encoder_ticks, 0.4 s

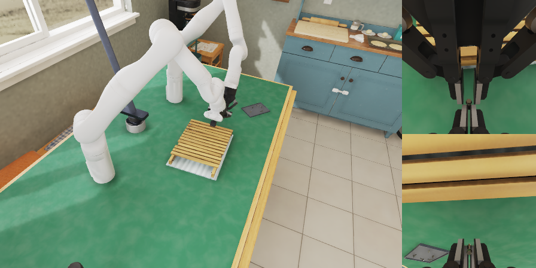R joints 42 46 -6 96 -58 23 -84, 402 205 84, 0 57 -82, -100 0 0, 12. L joints -43 43 -50 124 13 27 80, 402 247 80, 0 -44 -90, -100 0 0, 2. Camera 678 -801 889, -26 69 -67, 91 40 5
2528,2566,1975,3141,1387,2305,1092,12,1555,2540,1477,3453,2195,2356,2959,2

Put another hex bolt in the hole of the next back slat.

2528,2570,1978,3137,1389,2312,1089,8,1555,2540,1477,3454,2195,2356,2959,1
